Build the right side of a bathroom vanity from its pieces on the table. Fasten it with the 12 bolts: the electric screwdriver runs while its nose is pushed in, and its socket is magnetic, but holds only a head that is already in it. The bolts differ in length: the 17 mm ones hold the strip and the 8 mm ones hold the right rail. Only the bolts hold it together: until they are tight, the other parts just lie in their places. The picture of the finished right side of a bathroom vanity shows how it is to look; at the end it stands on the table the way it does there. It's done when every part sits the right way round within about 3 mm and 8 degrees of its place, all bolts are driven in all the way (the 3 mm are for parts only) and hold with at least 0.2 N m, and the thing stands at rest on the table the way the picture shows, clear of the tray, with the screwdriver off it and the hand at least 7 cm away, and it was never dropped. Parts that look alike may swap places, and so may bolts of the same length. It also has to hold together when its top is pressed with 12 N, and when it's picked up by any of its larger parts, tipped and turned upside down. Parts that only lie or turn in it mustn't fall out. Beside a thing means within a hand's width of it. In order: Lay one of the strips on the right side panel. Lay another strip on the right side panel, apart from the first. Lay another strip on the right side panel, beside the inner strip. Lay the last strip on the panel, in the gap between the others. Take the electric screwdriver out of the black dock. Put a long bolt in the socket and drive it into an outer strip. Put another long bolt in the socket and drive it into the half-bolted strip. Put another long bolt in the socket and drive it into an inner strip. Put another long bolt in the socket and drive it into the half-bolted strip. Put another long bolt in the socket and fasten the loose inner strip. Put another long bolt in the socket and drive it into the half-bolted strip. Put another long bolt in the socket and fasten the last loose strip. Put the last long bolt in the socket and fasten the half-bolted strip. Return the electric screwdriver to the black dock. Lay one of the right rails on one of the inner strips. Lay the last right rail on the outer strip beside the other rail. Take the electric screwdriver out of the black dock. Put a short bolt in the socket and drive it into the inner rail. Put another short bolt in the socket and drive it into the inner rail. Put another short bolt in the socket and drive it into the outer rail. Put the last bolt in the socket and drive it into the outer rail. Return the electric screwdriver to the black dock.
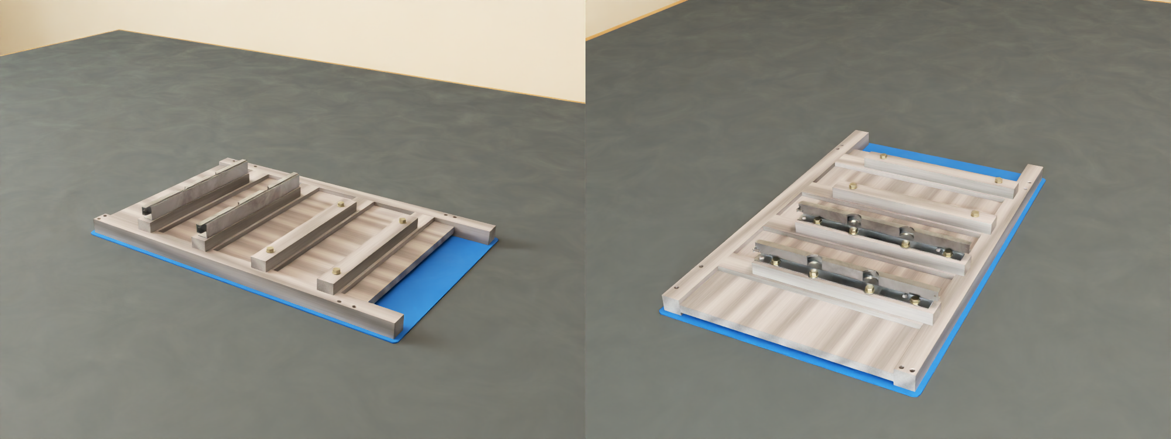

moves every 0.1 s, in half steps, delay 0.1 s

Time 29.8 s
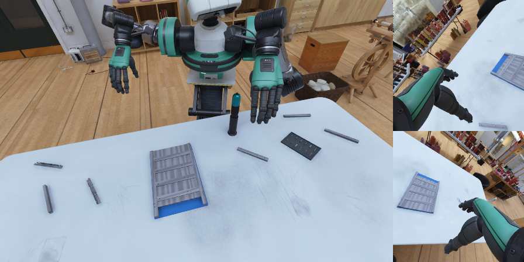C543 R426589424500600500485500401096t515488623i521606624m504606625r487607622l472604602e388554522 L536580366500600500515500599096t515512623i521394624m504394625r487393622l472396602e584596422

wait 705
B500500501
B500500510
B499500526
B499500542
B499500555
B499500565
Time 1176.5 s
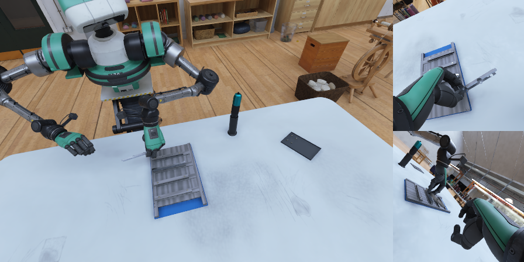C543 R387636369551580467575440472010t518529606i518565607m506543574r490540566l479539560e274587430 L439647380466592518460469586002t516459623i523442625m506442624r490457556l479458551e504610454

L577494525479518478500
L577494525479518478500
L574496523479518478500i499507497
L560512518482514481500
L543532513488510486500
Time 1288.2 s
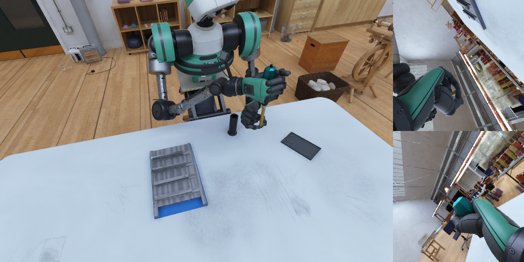C543 R564568384597486517514480403000t535564603i520537572m505536572r491531570l479529568e452631429 L552616380540486409592508539000t517459606i519447608m507455563r490457556l478458551e576646511

hold
L497498500
hold
L499498499
Rt498511493
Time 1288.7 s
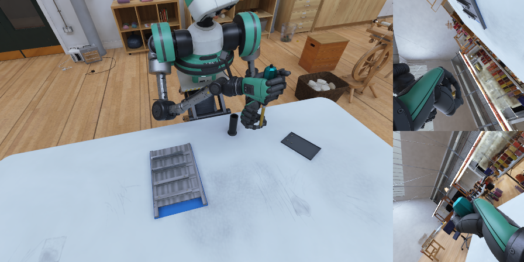C543 R564568384598486517514480403000t535564603i520537572m505536572r491531570l479529568e452631429 L552616379540486409592507539000t517459606i519447608m507455563r490457556l478458551e575646511

L499498499500502500500
L500498500508508500500
L501498501517514499500t501495498
L503498503523518499500e573474477
L501496501521520498500
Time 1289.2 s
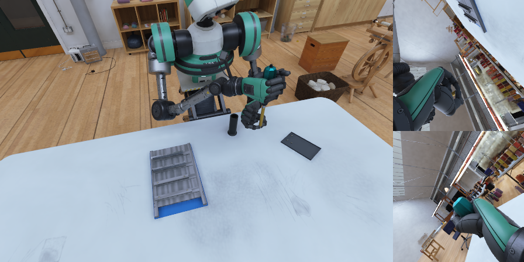C543 R563568384598487517515480403000t535564603i520537572m505536572r491531570l479529568e452631428 L552616379536490407593506536000t517459606i519447608m507455563r490457556l478458551e582644509

L499496501514526497500
L499496501508534497500
L499496504507538498500
Rt499511492 L497496503506538500500
L489494500503530500500t499493497i501506496
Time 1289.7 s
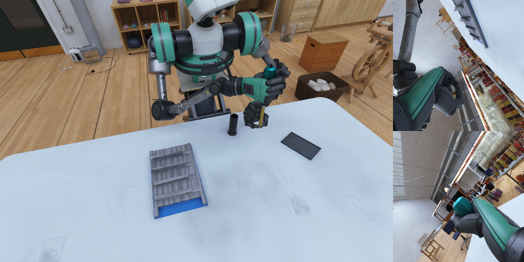C543 R563568384598487517515480403000t535564603i520537572m505536572r491531570l479528568e452631428 L550616379510503401599499510000t519460607i519448607m507455563r490457556l478458551e611626502

L496496499503520500500t499494496i500502499
L508498500t499495497m500500502r500500501l501501501
L515496498500508500500m500500503r500501502l501501502
L506498500501512501500r500501503
L503496500503514500500
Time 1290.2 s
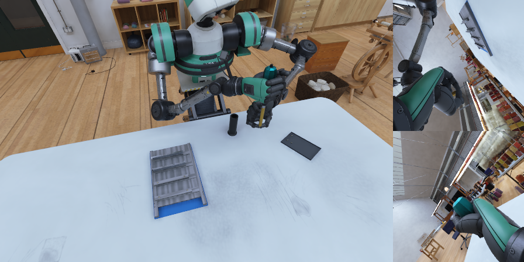C543 R564568384598487518515480403000t536564602i520537572m505536572r491531570l479528568e452631428 L551616379493505400600500493000t519459606i519449607m507456564r490458557l478459552e627595492

Rt498510494 L501496499503522497500m500500501
L501498499503532497500
L501498499506540497500t500495497i501503498
L500500497506540497500i501504498m500500499r500499499
Ri501506480 L499498499506540497500t500494497i501505498m500500498r500499498l500499499e488460454
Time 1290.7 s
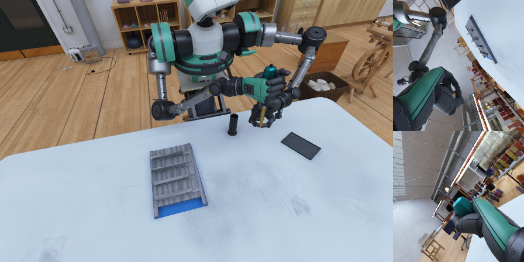C543 R564568384597487518515479403000t536564603i520537572m505536572r491531570l479528568e452631428 L551616379472507404596500471000t519459606i519449607m507456566r490458559l478459553e628579485

Re500500500 L499498499504540496500l500499498
L497498497504538496500m500500498r500499498
L494498497504538496500
L494502500504538496500
Rr498511476 L497498497503540497500t500493496i501505497
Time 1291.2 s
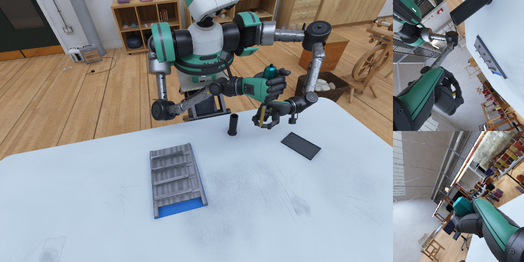C543 R564568384598487518515480403000t536564603i520537572m505536572r491531570l479528568e452631428 L551616380442512420581499441000t519459606i520449607m507456563r490457557l478458551e625572474

Rt497510494 L496498496503540497500
L496500496503536497500
L497500497503522491500t500494497
L497500500502510489500t500496497i500503498m500500501
L496502502501502490500t500495497i500504498r499501501l500500501
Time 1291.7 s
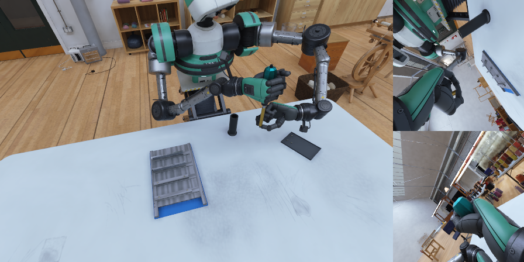C543 R564568384598487517515480403000t536564603i520537572m505536572r491531570l479528568e452631428 L550616380421517441560499420000t519458606i520449607m507456563r490457556l478458551e618571462

L497504500501500493500i500505497
Ri500506480r499511476 L497502500t500494496
Lm500500499r500499499l501500499
hold
Rt498510493
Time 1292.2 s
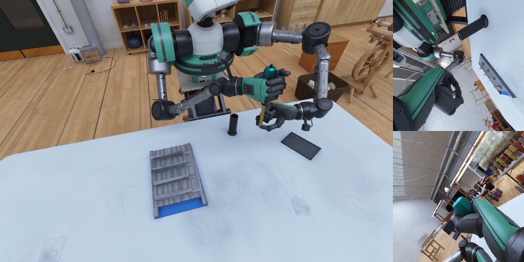C543 R564568384598487517515480403000t535564603i520537572m505536572r491531570l479528568e452631428 L550617380422521442559496419000t518458606i519449607m507456564r489458557l478458552e618569462

hold
Lt500494497
L500504500497500503500t500495497i501504498
L500510497492500509500t500496498
L498512496485502516500i501503499
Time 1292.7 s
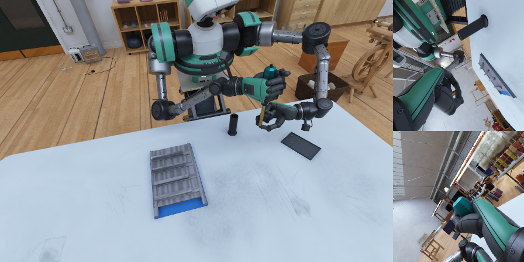C543 R564568384598487517515480403000t535564602i520537572m505536572r491531570l479528568e452631428 L550617380421520442559496419000t518458606i519449607m507456563r490457556l478458551e618570462

L496508496480502522500t500497498m500500501r500501501l500500501
L496506496477502525500i500502499m500500502l500501502
L496506496478500523500m499500503r500501502
L497504497485500516500r500501502l501501502
L499500499493500507500m500500502
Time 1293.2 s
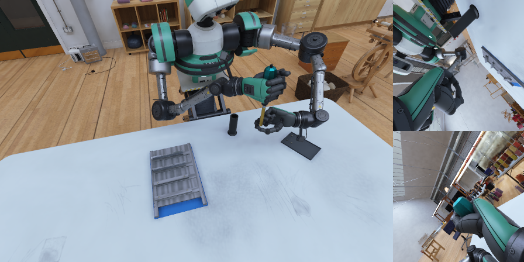C543 R564568384598486517514480403000t535564602i520537572m505536572r491531570l479528568e452631428 L549619379419499442558494419000t518458607i520449608m507456564r490458557l478459552e617579460

Lr500500501
L499498501r500500501l500500501
Rt499510494i501506480 Lm500500501
hold
hold
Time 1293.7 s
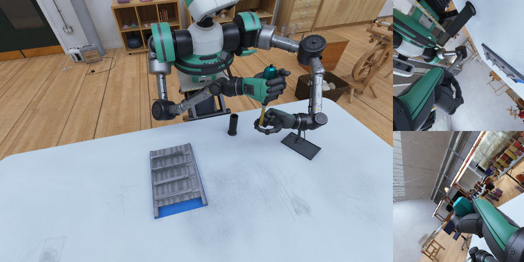C543 R564568384597486517514480403000t536564603i520536572m505536572r491531570l479528568e452631428 L549619379419492442559493419000t518458607i520449607m507456567r490459560l478460554e616581459

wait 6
Ri500506480
Rt497510494
hold
hold
hold
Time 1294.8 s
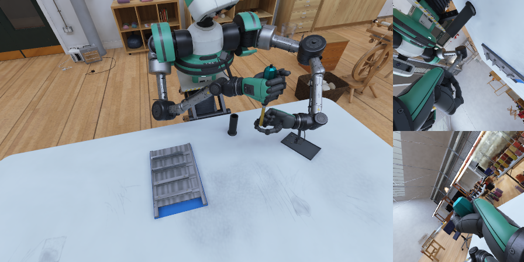C543 R564568384597486517514480403000t536564603i520536572m505536572r491531570l479528568e452631428 L549619379419492442559493419000t518458607i520449607m507456567r490459560l478460554e616581459

hold
hold
hold
hold
hold
hold
Rt498510493
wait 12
Li500501499m500500501r500500501
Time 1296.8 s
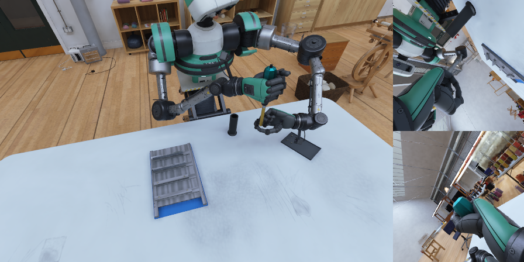C543 R564568384597486517514480403000t536564602i520536572m505536572r491531570l479528568e452631428 L549619379419492442559493419000t518458607i520449607m507456567r490459560l478460554e616581459

Ri501506480 Lt500500499i500498500m500500502r500500502l500500502
Lt499504499i499494500l500501504
Lt499506500i499493501m500500502r500500502
Lm500500502r500500502l501501503
Lm500500502r500500502
Li500499500m500500502r500500502
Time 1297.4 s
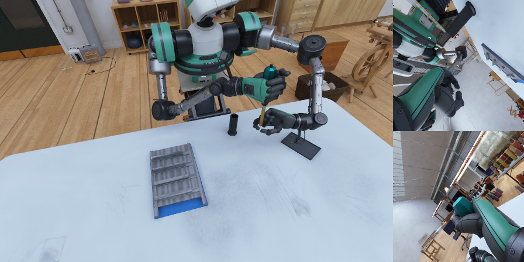C543 R564568384597486517514480403000t536564602i520536572m505536572r491531570l479528568e452631428 L549619379419492442559493419000t517464606i518442608m507456571r490459563l479461559e616581459

Lm499500502l500500501
Lt500504500i499497500r500501501
Lm500500502r500501501
Rt499510494
Ri500506480 Lr500500501
L503500503r500500501
Rt498510494 L507504507
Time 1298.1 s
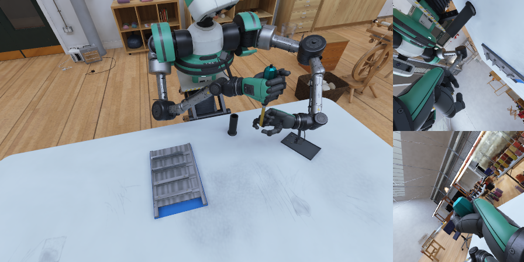C543 R564568384597486517514480403000t536564603i520536572m505536572r491531570l479528568e452631428 L549619379419492442559493419005t517468606i518439608m507456574r490460565l479461560e616581459

R500494500 L513508509
R500484500 L519514515e505500507
R497476500 L525518517
R490478499501500501500 L526520519
R477490498 L526522519501500499500t500499500
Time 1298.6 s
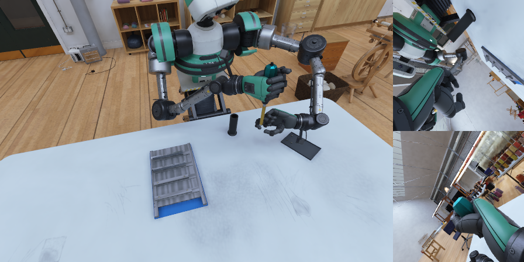C543 R564566384597486517514480403000t536564603i520536572m505536572r491531570l479528568e453630427 L552621381419492442559493419006t517468606i518439608m507456574r490460566l479461560e617581461

R460508496500502503500 L525520517505500494500
R443522494 L526520516511502485500i500501499
R433528493499502501500e425506513 L530518514516502477500
R432530491500502503500 L535518516519504471500
R430532490500502503500t497510493e417496516 L536518517521504468500t501497499i501503499m500501499r500500499l500500499
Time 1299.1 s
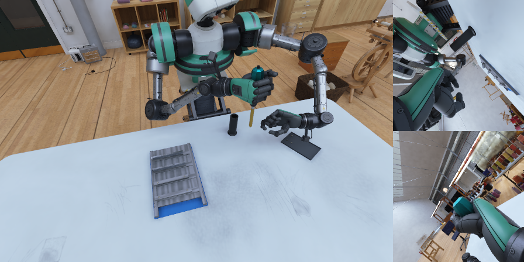C543 R554568382598487516513481403000t536564603i520536572m505536572r491531570l479528568e442631429 L560627385419500442558493419005t517467606i518439608m507456574r490460566l479461560e619580464

R429532491500502503500e413490520 L539518517523504469500t501495498i501506498m500500497r500500497l500500497e506478508
R427532490499502501500 L537516516523504469500t501491496i501509496l501500497e506488508
R429532491499502501500e412476522 L537518516521504468500i501507497m500500497r500500497
R430532490500502503500t498510494 L536518514523504467500t501494498i501505498m500500497r500500497l501499497e500488500
R430528490500502503500 L536516514523504467500t500499501i500500501m500500497
